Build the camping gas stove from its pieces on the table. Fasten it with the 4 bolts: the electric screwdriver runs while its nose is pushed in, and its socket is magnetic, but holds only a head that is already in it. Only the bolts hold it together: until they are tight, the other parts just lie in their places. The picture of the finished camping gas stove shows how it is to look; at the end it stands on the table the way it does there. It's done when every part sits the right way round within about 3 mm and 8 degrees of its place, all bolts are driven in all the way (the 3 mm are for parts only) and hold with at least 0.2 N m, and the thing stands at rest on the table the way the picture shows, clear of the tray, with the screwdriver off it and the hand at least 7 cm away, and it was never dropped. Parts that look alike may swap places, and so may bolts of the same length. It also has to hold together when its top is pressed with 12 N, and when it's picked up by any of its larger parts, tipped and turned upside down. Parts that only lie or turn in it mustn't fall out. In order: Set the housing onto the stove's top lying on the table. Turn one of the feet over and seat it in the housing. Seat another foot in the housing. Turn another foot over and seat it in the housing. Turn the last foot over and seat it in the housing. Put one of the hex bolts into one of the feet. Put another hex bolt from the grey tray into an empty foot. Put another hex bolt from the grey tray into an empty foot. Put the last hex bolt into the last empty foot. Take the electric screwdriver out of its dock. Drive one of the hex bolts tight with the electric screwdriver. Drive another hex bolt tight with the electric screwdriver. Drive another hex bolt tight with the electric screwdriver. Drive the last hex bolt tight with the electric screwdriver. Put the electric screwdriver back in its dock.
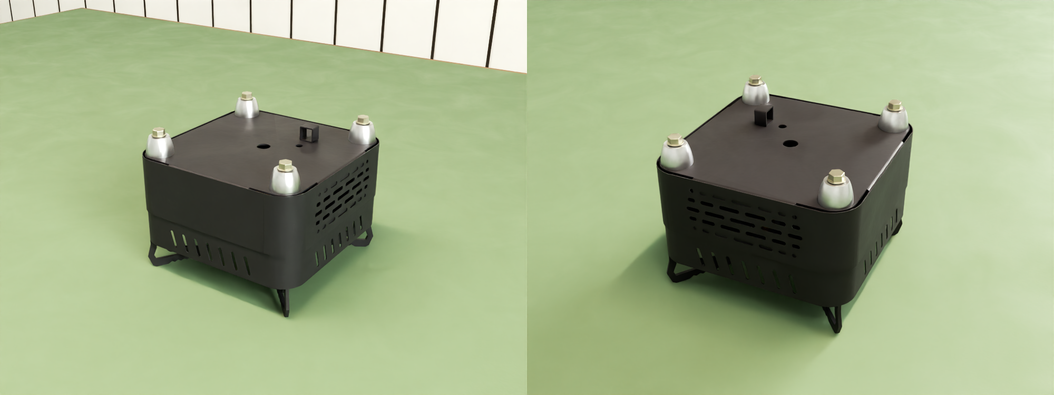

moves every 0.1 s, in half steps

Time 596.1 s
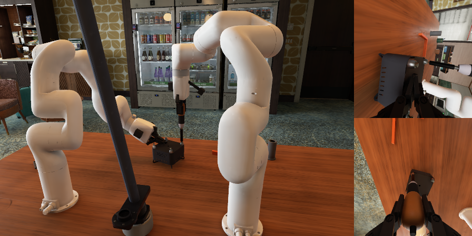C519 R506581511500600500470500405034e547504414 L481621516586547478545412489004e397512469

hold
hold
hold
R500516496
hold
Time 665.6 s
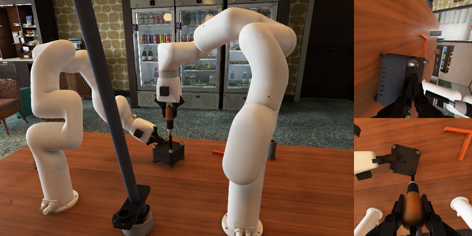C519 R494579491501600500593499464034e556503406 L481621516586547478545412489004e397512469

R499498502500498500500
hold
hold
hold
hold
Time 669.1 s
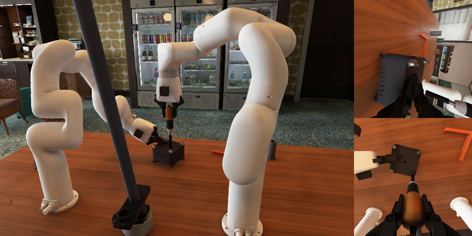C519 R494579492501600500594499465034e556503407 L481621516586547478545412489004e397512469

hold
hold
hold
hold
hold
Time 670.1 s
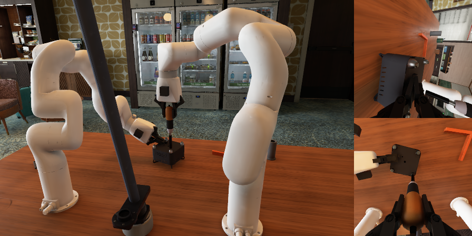C519 R494579492501600500594499465034e556503407 L481621516586547478545412489004e397512469

hold
R500500500
R500502500
R500506500
R500506500
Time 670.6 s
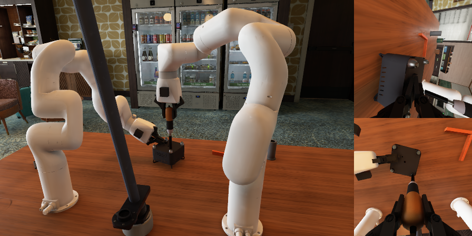C519 R494580492501600500594499465034e556503407 L481621516586547478545412489004e397512469

R501506498
R500504500
R500504500
hold
hold
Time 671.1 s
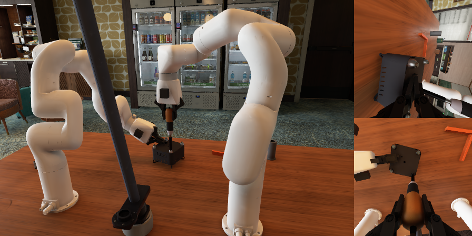C519 R494581492501600500594499465034e555503407 L481621516586547478545411489004e397512469

hold
hold
hold
hold
hold
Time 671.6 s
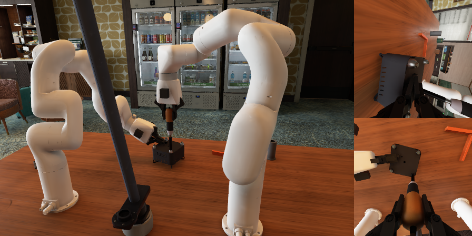C519 R494581492501600500594499465034e555503407 L481621516586547478545412489004e397512469

hold
hold
hold
hold
hold
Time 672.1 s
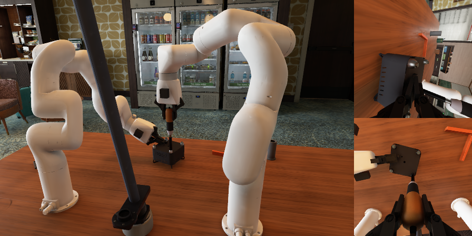C519 R494581492501600500594499465034e555503407 L481621516586547478545411489004e397512469

hold
hold
R500502500
R501508498
R501512498
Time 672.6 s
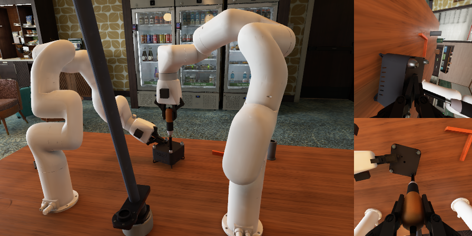C519 R494582492501600500594499465034e555503407 L481621516586547478545412489004e397512469

R502516497
R504518498
R505518496
hold
hold
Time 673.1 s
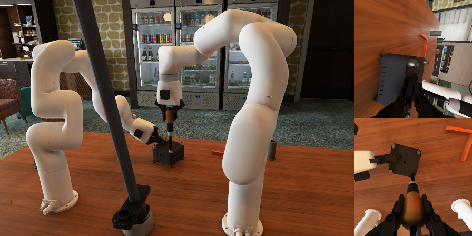C519 R494582491500600500594500465034e556503406 L481621516586547478545412489004e397512469

R502514497
R501510498
R501504498
R501502498
R501502498
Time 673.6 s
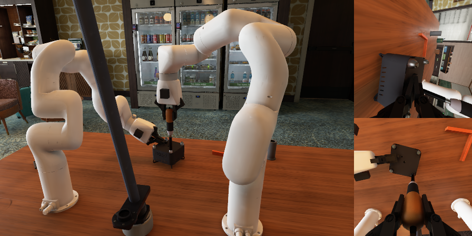C519 R494581491500600500594500465034e556503406 L481621516586547478545412489004e397512469

hold
R503508499
R503512499
R504516498
R502518497
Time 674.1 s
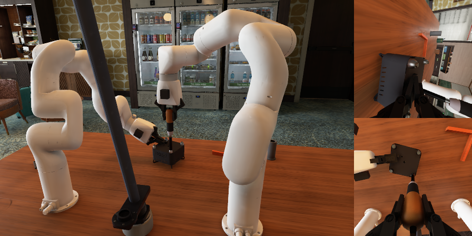C519 R494582491500600500594500466034e556503406 L481621516586547478545412489004e397512469

R502518497
hold
hold
R502512497
R502508497
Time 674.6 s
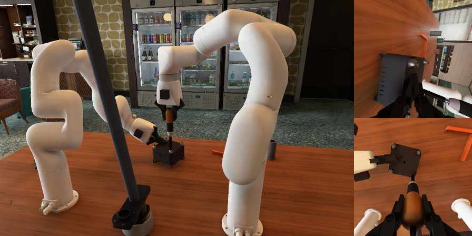C519 R494582491500600500594500465034e556503406 L481621516586547478545412489004e397512469

R501504498
R501502498
R501502498
R501504498
R501508498
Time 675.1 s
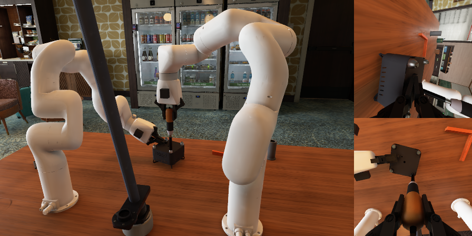C519 R494581491500600500594500465034e556503406 L481621516586547478545412489004e397512469

R501512498
R502516497
R502518497
R504518498
hold
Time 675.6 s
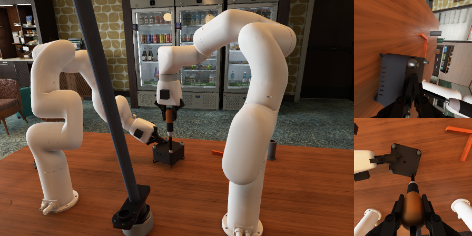C519 R494582492500600500594500465034e556503406 L481621516586547478545412489004e397512469

hold
R503516495
hold
hold
hold
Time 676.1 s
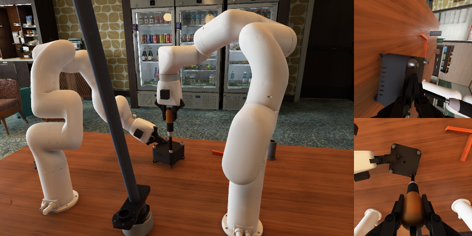C519 R494582491500600500594500465034e556503406 L481621516586547478545412489004e397512469

hold
hold
hold
hold
hold
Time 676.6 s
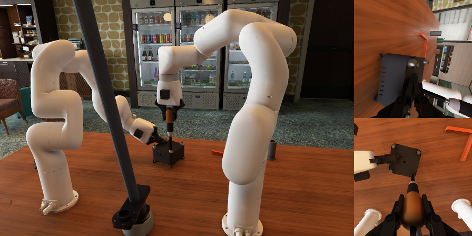C519 R494582491500600500594500465034e556503406 L481621516586547478545412489004e397512469

hold
hold
hold
hold
hold
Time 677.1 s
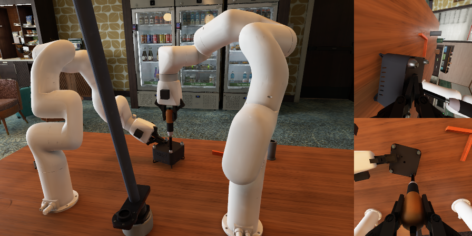C519 R494582491500600500594500465034e556503406 L481621516586547478545412489004e397512469

hold
hold
hold
hold
hold
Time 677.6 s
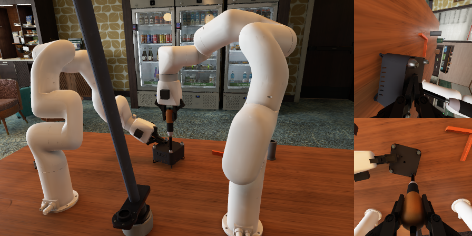C519 R494582491500600500594500465034e556503406 L481621516586547478545412489004e397512469

hold
hold
hold
hold
hold
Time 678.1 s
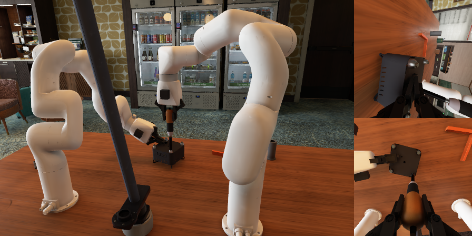C519 R494582491500600500594500465034e556503406 L481621516586547478545412489004e397512469

hold
hold
hold
hold
hold
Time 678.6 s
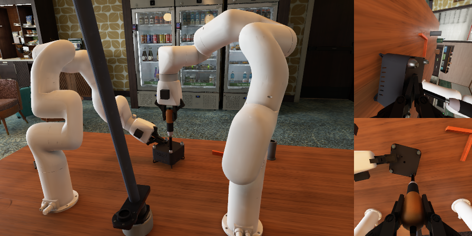C519 R494582491500600500594500465034e556503406 L481621516586547478545412489004e397512469

hold
hold
hold
hold
hold
